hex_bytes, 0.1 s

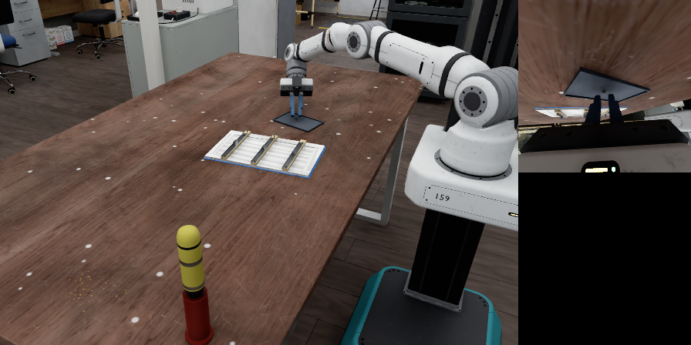R 126 576 1378, -3 70 -72, 100 0 -4, 13. Base. Camera 603, 0 51 86, 100 0 0

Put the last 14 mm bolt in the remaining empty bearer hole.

80F800808800800800E15800800800
